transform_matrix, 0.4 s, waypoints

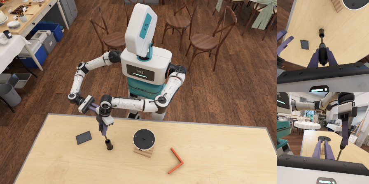R 433 -147 1038, 0 99 -12, 100 0 1, 14. L 559 -87 1037, 28 -14 -95, 46 89 0, 30. Base. Camera 909 349 2026, -57 -28 -77, -40 92 -3
right matrix: -0.006 1.000 0.001 0.433 0.115 -0.001 0.993 -0.147 0.993 0.007 -0.115 1.038; gripper: 0.014
left matrix: -0.844 0.461 0.275 0.559 0.439 0.888 -0.140 -0.087 -0.309 0.002 -0.951 1.037; gripper: 0.030
base: 0.000 0.000 0.000

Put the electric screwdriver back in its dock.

right matrix: -0.007 1.000 0.001 0.432 0.115 -0.001 0.993 -0.147 0.993 0.007 -0.115 1.038
left matrix: -0.844 0.461 0.275 0.558 0.439 0.888 -0.140 -0.085 -0.309 0.003 -0.951 0.966; gripper: 0.000
